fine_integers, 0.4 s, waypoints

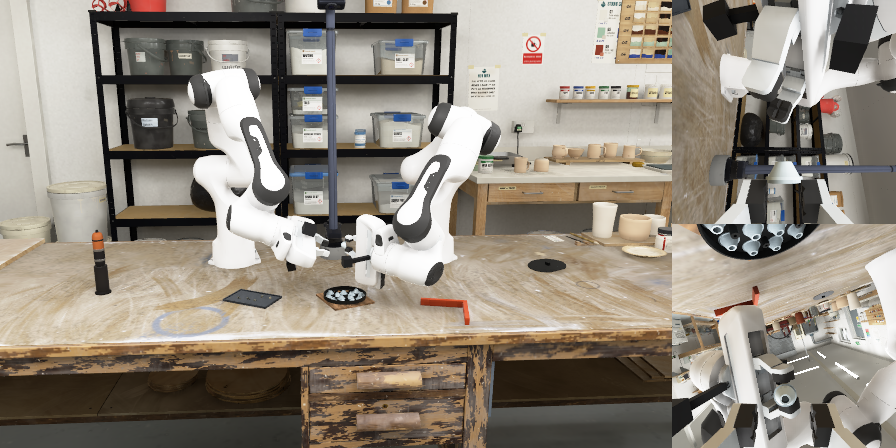R 478 -52 174, -12 93 -36, -95 0 31, 34. L 480 19 181, -68 -72 10, 13 0 99, 22. Camera 2013 -113 618, -97 6 -24, 6 100 0
47850,-5197,17411,-13752,17041,12813,3443,47956,1904,18072,14305,-4922,-6874,2167

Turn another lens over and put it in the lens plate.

47823,-4653,17412,-13726,17055,12779,3443,48043,1100,18026,14351,-4871,-6827,1685
